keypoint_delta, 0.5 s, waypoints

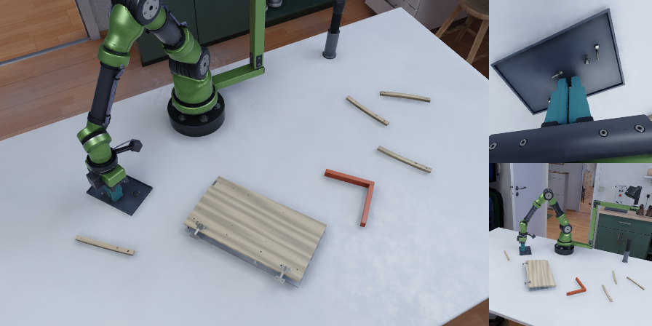R -342 948 592, -3 100 -4, 76 0 -65, 6. Camera 967, 0 81 59, 100 0 0

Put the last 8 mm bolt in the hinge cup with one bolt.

R500504499489500512511500492
